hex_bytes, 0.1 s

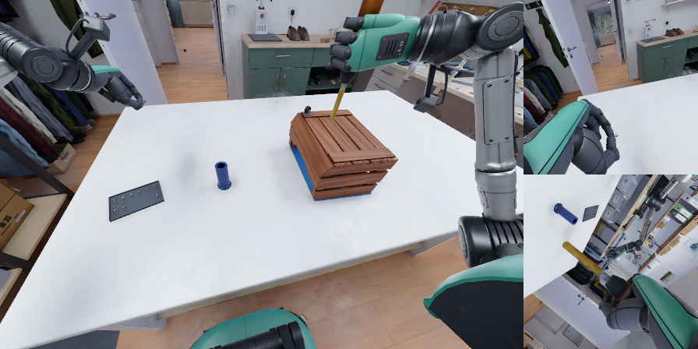R 154 90 442, -40 13 91, -90 15 -42, 0, tips 35 64 103, 20 38 68, 5 36 68, -9 32 63, -22 31 61. L -311 233 457, 34 89 31, 44 14 -88, 0, tips 18 -39 106, 19 -51 108, 7 -44 64, -10 -42 57, -21 -41 52. Base. Head -14 37. Camera 1244, 3 74 68, 100 -4 0

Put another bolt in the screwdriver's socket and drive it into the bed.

7D78EA87C81C808800FFF80080080080080080080080080080080080080080080084B83B8637B98D18B3FFF800800800800800800800800800800800800800800800800800800800800
